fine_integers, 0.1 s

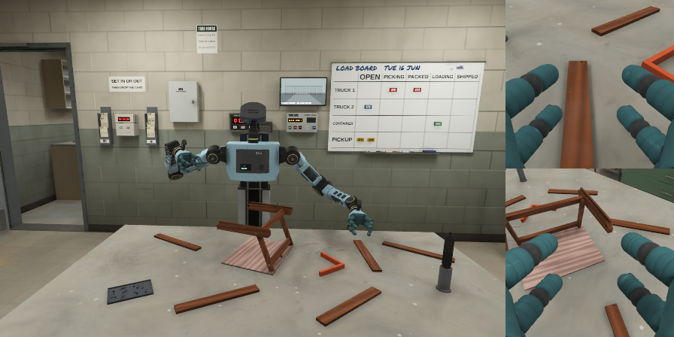R 441 -271 374, 67 66 -34, 70 -71 0, 46, tips 19 -31 131, 19 31 131, -19 31 131, -19 -31 131. L 535 529 104, 97 -6 -25, -6 -100 1, 46, tips 19 31 131, 19 -31 131, -19 -31 131, -19 31 131. Base. Camera 1864 100 625, -98 -6 -18, -6 100 0
44094,-27094,37388,-20973,-8606,-14655,4612,1857,-3123,13117,1857,3109,13111,-1857,3109,13111,-1857,-3121,13112,53533,52928,10421,24540,-647,18903,4606,1858,3138,13090,1857,-3088,13109,-1857,-3099,13106,-1857,3092,13106,0,0,0

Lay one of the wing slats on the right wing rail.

44097,-27101,37387,-20965,-8603,-14658,4571,1857,-3088,13124,1857,3080,13146,-1857,3080,13146,-1857,-3080,13146,54602,53914,7455,24718,-245,19293,4616,1858,3151,13092,1857,-3081,13113,-1857,-3078,13114,-1857,3085,13111,1,0,0
